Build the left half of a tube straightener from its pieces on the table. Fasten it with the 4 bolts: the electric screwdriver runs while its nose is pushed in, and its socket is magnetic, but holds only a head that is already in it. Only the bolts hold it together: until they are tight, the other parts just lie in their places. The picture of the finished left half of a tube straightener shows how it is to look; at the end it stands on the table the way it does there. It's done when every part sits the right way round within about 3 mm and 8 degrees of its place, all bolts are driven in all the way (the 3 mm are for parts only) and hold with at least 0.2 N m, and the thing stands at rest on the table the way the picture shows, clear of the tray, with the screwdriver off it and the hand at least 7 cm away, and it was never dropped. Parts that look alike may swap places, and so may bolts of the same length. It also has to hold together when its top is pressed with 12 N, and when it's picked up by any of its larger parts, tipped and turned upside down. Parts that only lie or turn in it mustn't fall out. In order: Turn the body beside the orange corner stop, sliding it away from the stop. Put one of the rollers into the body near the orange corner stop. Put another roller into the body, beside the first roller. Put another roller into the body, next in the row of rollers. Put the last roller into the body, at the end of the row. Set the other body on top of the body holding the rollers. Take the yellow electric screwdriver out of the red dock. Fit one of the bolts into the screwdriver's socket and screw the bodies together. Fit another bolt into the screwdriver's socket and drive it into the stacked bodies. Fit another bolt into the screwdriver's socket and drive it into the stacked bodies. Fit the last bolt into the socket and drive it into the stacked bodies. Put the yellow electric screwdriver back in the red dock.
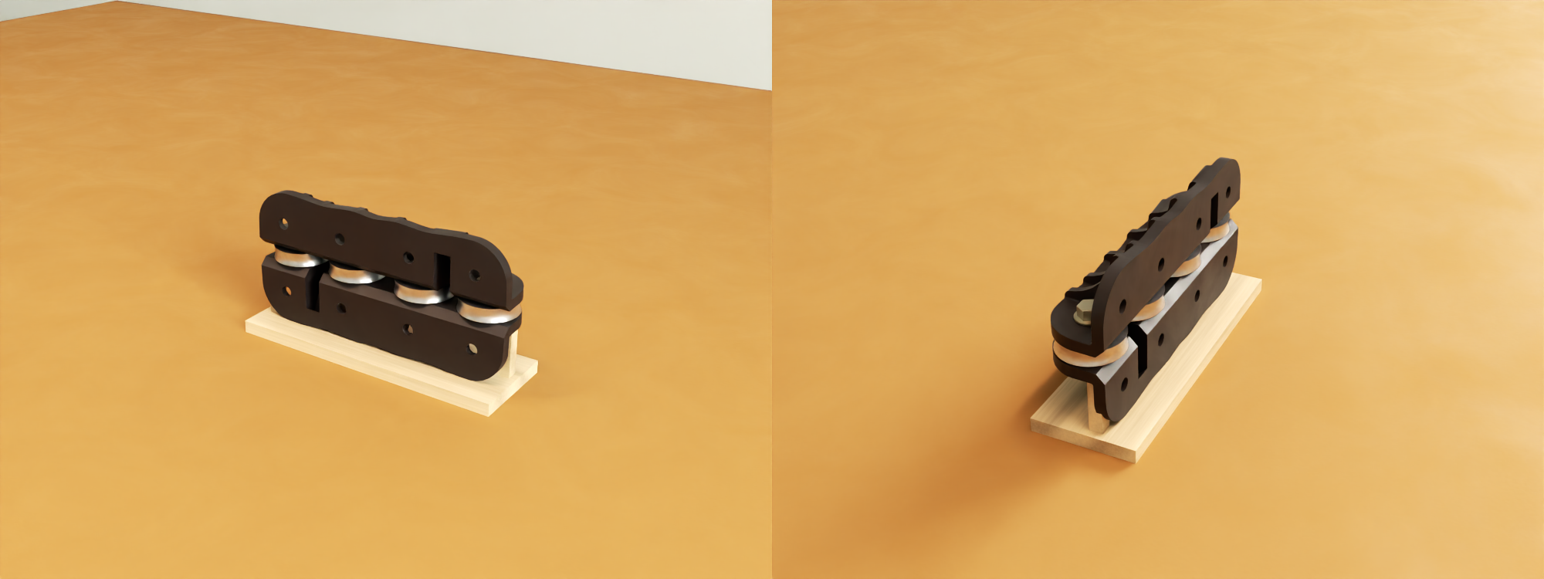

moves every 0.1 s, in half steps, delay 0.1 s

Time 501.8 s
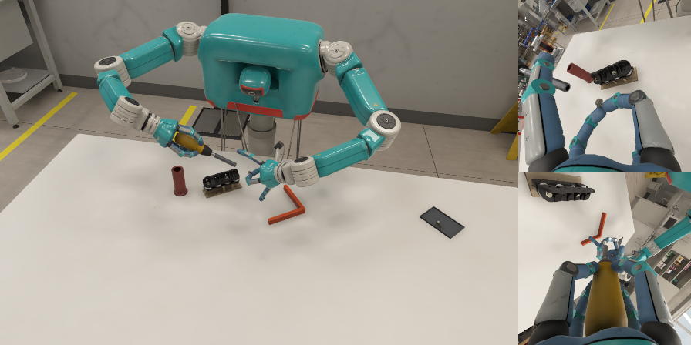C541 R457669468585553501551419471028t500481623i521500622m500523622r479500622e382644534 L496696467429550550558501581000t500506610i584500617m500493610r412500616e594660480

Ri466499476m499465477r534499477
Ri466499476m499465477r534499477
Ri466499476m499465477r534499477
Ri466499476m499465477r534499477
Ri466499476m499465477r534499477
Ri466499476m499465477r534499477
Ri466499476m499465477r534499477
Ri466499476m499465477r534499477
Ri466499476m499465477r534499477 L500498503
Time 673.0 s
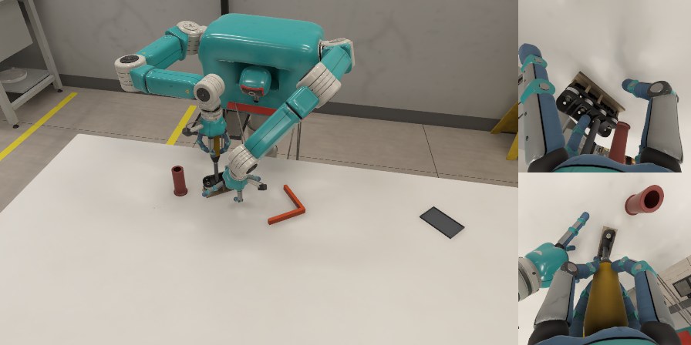C541 R468683483501600501511499599028t500482623i521500621m500523622r479500621e404635518 L481716474480588542537547420067t500540621i595500609m500459621r404500609e542623478

R499526504
R499526504
hold
R497526503
hold
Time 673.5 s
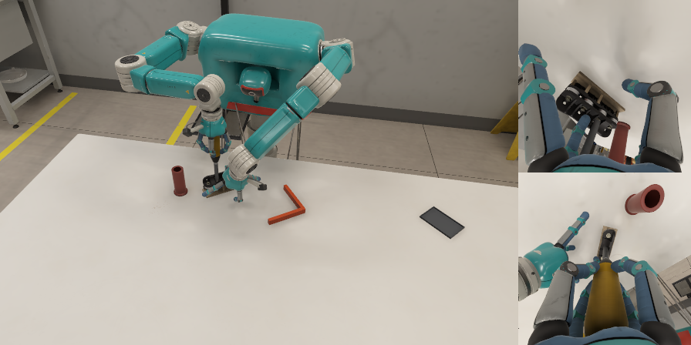C541 R468684483501600501510498599028t500482622i521500621m500523622r479500621e404636517 L481716474480588542537547420067t500540621i595500609m500459621r404500609e542623478

R497526503
hold
R497526503
hold
R497526503
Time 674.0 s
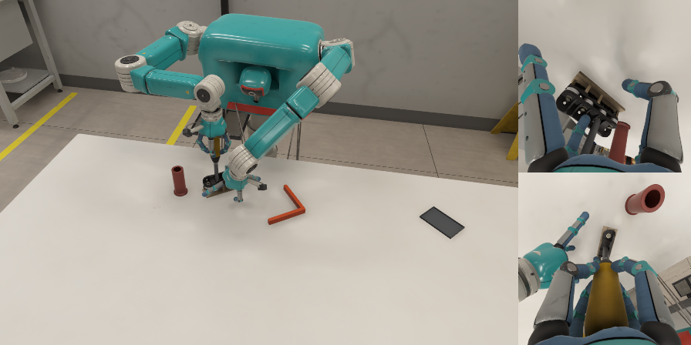C541 R468684483501600502510498599028t500482622i521500621m500523622r479500621e404636517 L481716474480588542537547420067t500540621i595500609m500459621r404500609e542623478

R497528503
hold
Rt500525484i467500479
hold
R496528505
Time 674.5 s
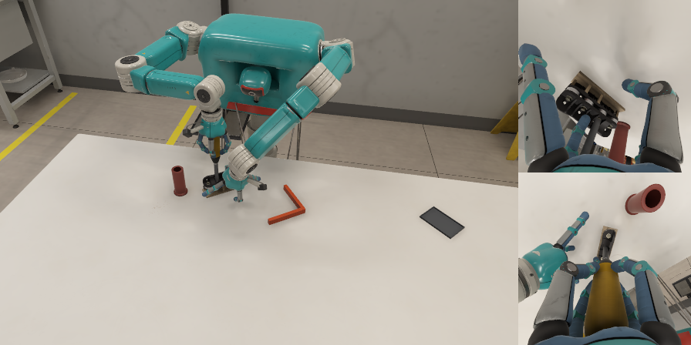C541 R468684483501600502510498599028t500482622i521500621m500523622r479500621e404636517 L481716474480588542537547420067t500540621i595500609m500459621r404500609e542623478

hold
hold
hold
R497528503
hold
